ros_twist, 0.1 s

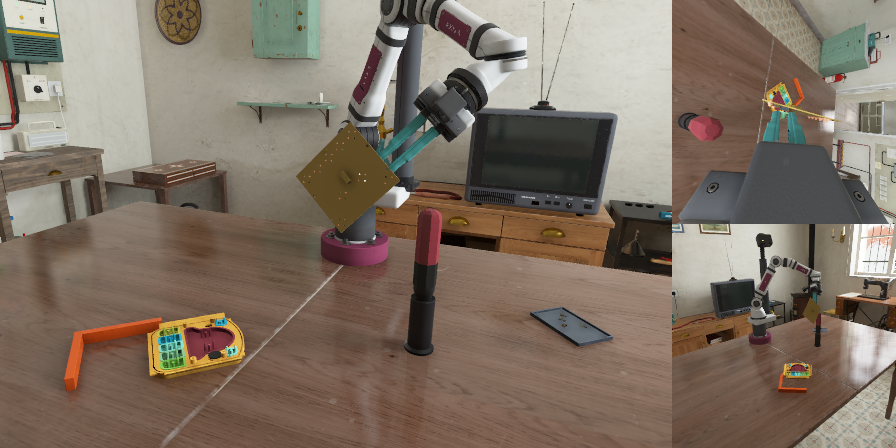R 386 172 303, 51 -58 -64, 4 -72 69, 11. Camera 1018 343 416, -89 -34 -30, -37 93 2

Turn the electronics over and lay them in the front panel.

twist: {linear: {x: -0.037, y: -0.120, z: -0.010}, angular: {x: 0.61, y: -0.45, z: -1.14}}
gripper: {position: 0.000}
